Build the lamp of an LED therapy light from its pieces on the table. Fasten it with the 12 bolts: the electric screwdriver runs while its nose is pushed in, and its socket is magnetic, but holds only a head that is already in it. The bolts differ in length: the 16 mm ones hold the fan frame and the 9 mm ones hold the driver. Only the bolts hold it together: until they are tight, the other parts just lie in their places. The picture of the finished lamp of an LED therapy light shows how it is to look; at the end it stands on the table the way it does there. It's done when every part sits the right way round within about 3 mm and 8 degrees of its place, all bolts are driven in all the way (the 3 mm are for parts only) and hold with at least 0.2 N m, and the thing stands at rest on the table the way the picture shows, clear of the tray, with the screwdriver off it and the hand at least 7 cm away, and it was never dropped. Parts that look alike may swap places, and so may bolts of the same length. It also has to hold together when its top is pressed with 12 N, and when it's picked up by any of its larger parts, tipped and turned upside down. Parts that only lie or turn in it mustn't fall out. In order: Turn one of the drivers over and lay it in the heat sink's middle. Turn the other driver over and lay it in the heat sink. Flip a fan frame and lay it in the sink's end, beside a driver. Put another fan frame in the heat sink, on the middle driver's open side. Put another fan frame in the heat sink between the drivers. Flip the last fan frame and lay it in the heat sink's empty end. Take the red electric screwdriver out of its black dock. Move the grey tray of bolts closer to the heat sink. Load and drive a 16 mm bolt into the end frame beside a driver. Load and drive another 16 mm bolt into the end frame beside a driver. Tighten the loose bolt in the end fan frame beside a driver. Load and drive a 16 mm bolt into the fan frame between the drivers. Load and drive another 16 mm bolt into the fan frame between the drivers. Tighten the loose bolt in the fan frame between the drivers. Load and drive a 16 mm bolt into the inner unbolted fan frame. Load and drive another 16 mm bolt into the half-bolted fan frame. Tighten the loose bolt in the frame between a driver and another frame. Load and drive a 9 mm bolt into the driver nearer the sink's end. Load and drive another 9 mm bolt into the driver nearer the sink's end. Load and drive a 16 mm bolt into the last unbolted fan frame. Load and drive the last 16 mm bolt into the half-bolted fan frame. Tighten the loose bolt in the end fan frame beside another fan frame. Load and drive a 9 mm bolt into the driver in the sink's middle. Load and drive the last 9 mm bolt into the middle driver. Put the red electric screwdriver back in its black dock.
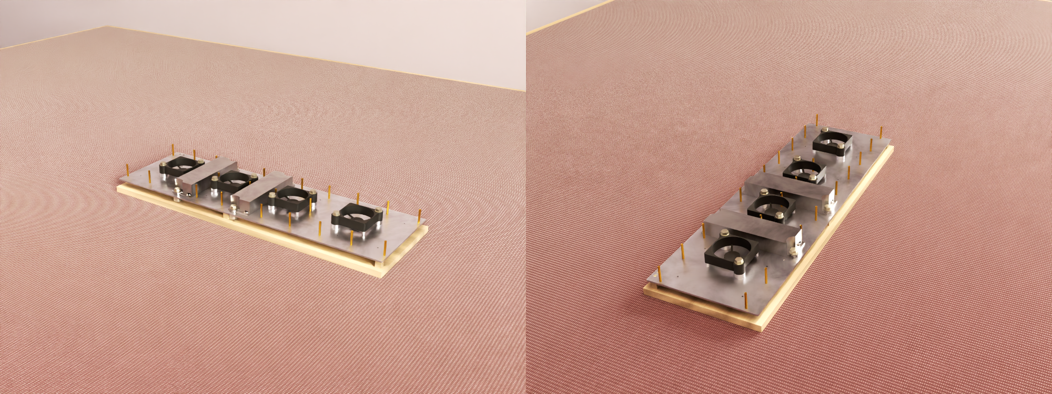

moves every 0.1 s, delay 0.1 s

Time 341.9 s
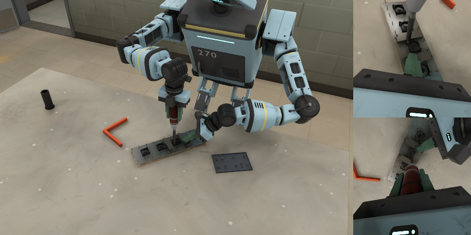C540 R496688473499600499591501459037e449644534 L506722477426567505507501600000e624683481

R500502500
R500502500
hold
hold
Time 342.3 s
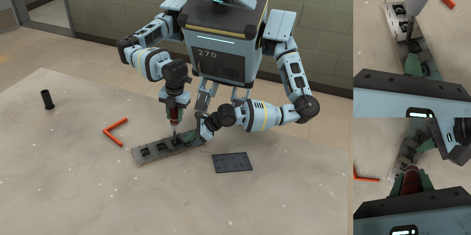C540 R496689473499600499591501459037e449645534 L506722477426567505507501600000e624683481

hold
L501505500
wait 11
R500502500
R500503500
hold
R500503500
R500504500
